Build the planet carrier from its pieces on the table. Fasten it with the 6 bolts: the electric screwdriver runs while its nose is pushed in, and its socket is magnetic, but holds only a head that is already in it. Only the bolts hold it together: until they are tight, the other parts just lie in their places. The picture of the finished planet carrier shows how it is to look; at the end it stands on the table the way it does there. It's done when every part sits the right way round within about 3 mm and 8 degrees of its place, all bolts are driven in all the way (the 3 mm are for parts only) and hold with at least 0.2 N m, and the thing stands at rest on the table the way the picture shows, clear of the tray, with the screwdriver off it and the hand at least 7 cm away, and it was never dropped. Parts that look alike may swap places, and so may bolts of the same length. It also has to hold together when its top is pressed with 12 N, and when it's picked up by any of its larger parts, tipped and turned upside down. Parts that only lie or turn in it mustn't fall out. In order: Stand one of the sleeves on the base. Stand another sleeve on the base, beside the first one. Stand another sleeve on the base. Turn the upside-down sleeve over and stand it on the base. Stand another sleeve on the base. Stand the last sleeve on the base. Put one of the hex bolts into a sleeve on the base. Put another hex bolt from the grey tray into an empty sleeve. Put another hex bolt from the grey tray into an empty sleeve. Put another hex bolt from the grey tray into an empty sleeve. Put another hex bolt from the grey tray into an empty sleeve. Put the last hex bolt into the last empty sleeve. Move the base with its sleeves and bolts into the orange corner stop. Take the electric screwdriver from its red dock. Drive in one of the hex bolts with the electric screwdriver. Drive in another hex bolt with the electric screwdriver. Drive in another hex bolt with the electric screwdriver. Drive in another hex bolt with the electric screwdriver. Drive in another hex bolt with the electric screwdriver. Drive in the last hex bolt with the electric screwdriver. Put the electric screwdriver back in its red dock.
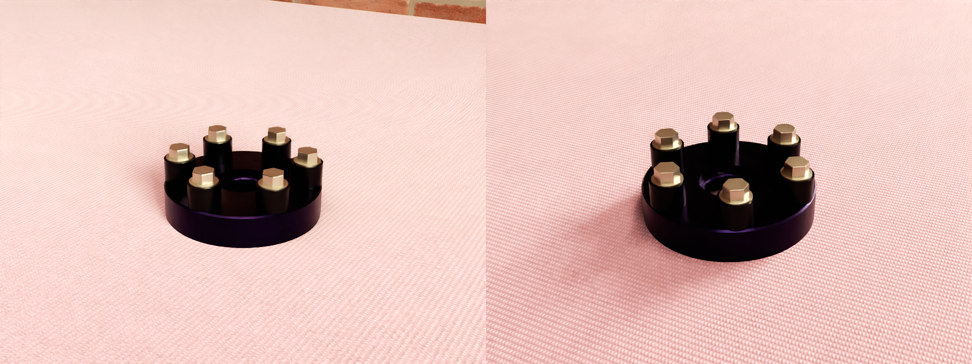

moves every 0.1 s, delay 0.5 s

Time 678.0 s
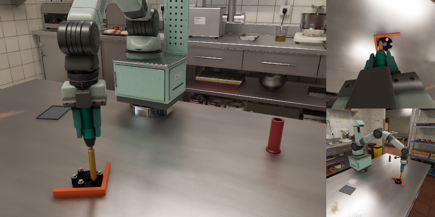C522 R455581409500600501401500485033e462483479

hold
hold
hold
hold
hold
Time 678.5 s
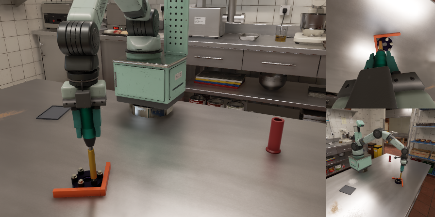C522 R454581409500600501401500485033e461483479

hold
hold
hold
R500503500
R500504500
hold
R500504500
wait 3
R500504501
hold
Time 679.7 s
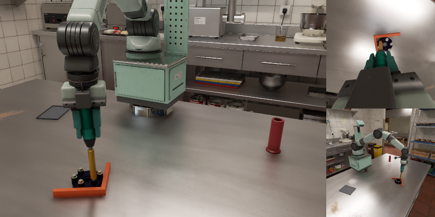C522 R454581408500600501401500485033e461483479

hold
hold
hold
hold
